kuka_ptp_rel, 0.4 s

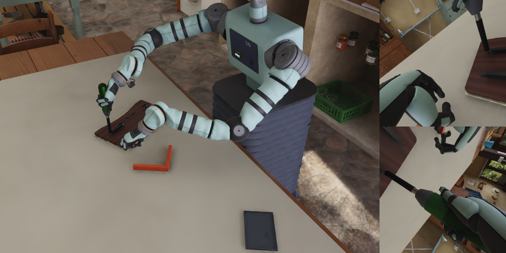R joints 71 43 -56 87 40 -61 -6, 704 -142 174, 76 -45 -48, 42 89 -17, 0, tips 57 79 66, 17 28 69, 4 21 56. L joints 54 12 -26 73 44 -79 57, 632 26 40, -3 -22 -97, -99 13 0, 4, tips 15 -27 90, 15 -52 91, 5 -36 62. Torso joints 207. Base. Camera 1012 1149 1003, -40 -70 -59, -87 49 0

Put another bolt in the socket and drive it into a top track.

R: PTP_REL {A1 -0.27, A2 0.01, A3 -0.02, A4 0.06, A5 -0.32, A6 0.17, A7 0.08}
L: GRIP(3.8)
